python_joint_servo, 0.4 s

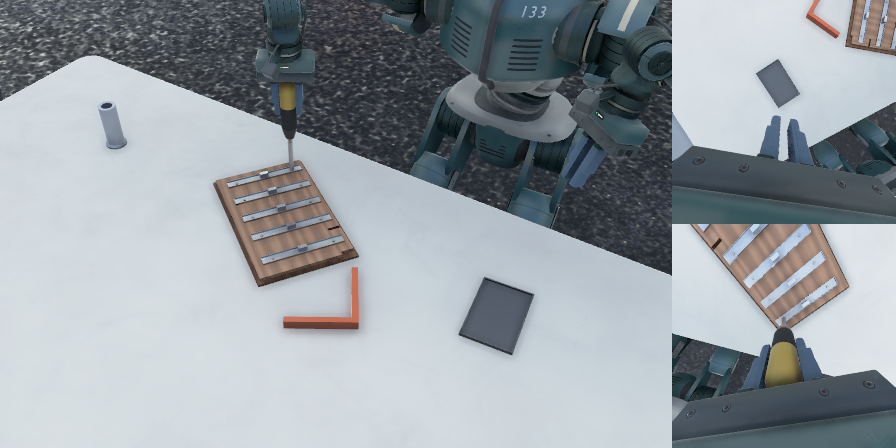R joints 93 80 -86 125 -85 95 14, 346 -332 937, 0 1 -100, 52 -86 -1, 33. L joints 90 70 -62 125 -79 96 17, 384 249 1043, 24 -19 -95, -64 -77 -1, 12. Torso joints 334. Base. Camera 1266 364 1692, -62 -39 -68, -54 84 1
right.servo_j([1.629, 1.399, -1.502, 2.187, -1.490, 1.663, 0.246])
right.gripper.move(0.033)
left.servo_j([1.575, 1.218, -1.086, 2.175, -1.376, 1.670, 0.294])
left.gripper.move(0.012)
torso.move(0.334)
base.move(0.000, 0.000, 0.000)

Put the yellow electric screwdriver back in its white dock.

right.servo_j([1.634, 1.398, -1.492, 2.184, -1.482, 1.675, 0.213])
right.gripper.move(0.000)
left.servo_j([1.574, 1.220, -1.086, 2.176, -1.376, 1.669, 0.294])
